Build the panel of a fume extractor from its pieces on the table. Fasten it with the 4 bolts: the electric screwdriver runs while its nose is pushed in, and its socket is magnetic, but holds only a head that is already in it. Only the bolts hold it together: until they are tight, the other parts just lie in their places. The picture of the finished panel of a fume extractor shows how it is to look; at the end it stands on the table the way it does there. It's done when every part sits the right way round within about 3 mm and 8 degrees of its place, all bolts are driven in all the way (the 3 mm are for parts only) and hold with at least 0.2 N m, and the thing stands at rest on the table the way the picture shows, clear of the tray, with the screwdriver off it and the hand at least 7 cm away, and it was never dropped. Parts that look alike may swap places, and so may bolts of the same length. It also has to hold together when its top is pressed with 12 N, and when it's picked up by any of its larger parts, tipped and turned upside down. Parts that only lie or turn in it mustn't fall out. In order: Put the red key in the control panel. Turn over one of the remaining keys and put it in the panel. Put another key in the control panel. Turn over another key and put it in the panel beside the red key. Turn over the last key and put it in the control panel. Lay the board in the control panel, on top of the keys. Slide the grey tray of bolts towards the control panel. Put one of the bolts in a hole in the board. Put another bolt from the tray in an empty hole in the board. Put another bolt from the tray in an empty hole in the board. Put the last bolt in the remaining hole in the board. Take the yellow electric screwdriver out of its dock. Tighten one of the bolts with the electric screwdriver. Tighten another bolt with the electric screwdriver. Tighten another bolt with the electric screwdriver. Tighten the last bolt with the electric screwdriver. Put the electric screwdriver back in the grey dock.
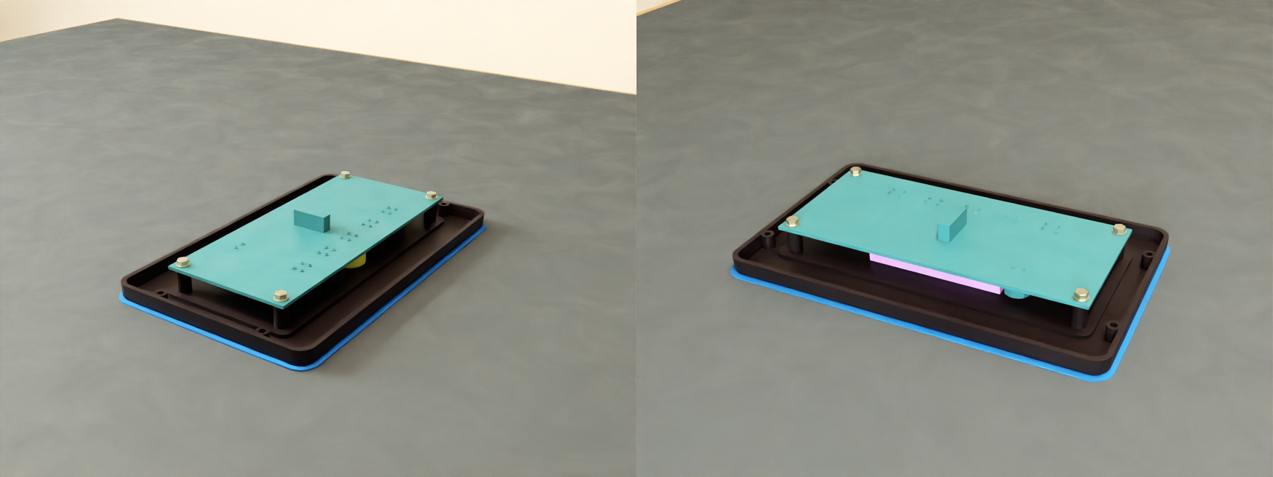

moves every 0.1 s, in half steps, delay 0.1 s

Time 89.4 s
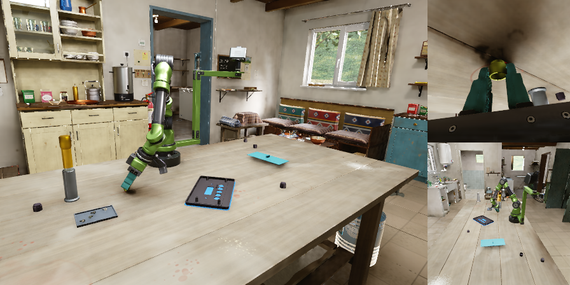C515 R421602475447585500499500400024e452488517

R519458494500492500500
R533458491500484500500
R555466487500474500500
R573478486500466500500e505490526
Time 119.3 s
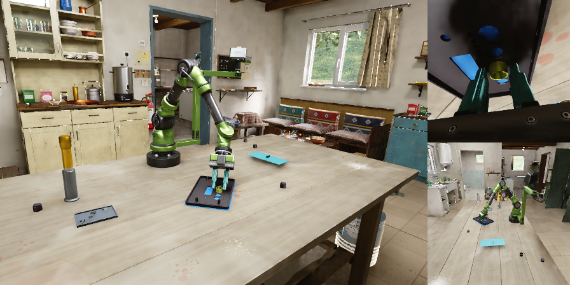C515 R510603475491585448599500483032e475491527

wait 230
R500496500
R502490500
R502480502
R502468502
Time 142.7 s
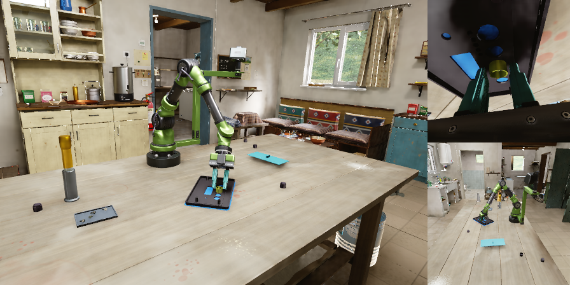C515 R510602476491585448599500483032e475490527

R509458504498498500504
R522452508498496500500
R541458512496494501500
R560472515492492502500
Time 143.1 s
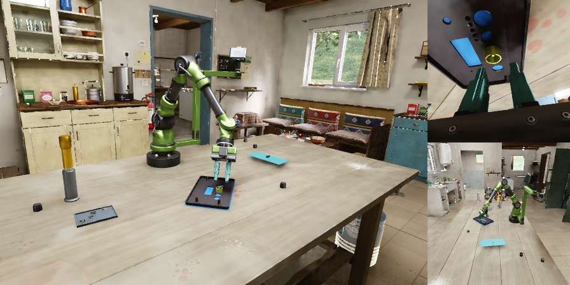C515 R513593477492584447599500484032e471487531

R577486517490488500500
R590496521490486500500
R599500525488486500500
R604502528488486500500
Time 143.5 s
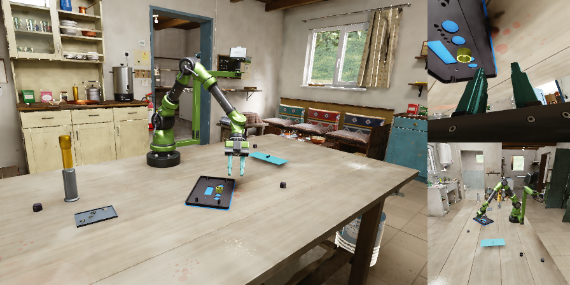C515 R528589480496581441600500492036e478489533

R604502528488484500503
R604498528488484500500
R604496528487484498505e551540512
R604496528487484498500
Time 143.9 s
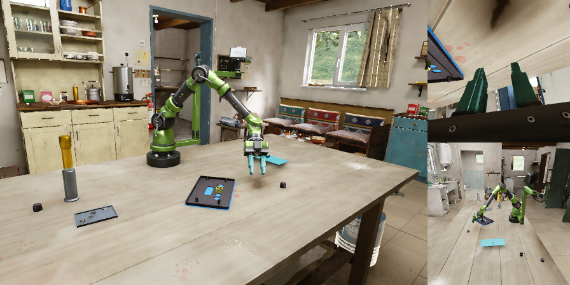C515 R551589486502575434600500503036e490497535

R595500524487484498500
R580508523489486498500
R561514518491490498500
R544516516493492497500
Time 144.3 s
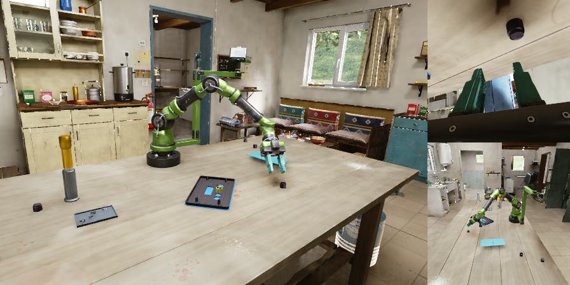C515 R571590492510569428599500514041e501507539

R526516509
R511516504500498500504
R504510501
hold
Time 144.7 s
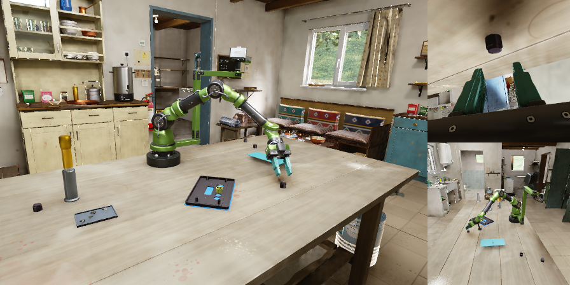C515 R577593494513567427598500518041e505512541

hold
R498500498500500498504
hold
R500500500500500500497
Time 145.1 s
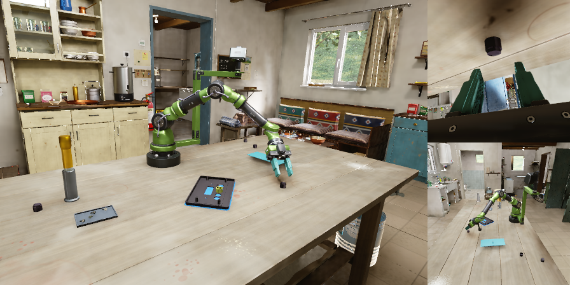C515 R577594494513567427598500518045e505512541

hold
hold
hold
hold
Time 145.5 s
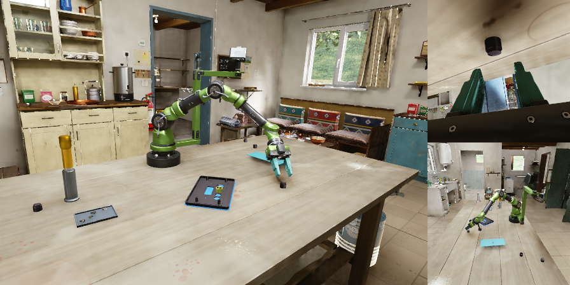C515 R577594494514567427598500518042e505512541

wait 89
R500502500
R500508500
R500516498
R498528498
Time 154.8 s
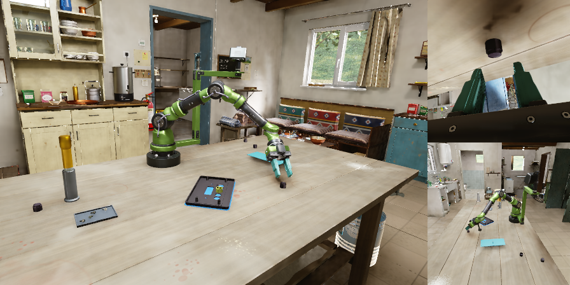C515 R577595494513567427598500518042e505512541

R498536500
R498538500
R498528498
R498518498
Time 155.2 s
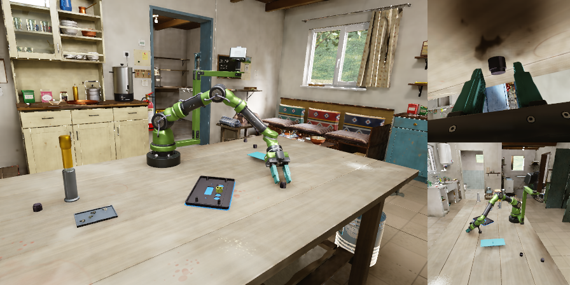C515 R577602494513567427598500518042e507516540

R500508500
hold
R500500500
R500500500500500500460
R500500500500500500460
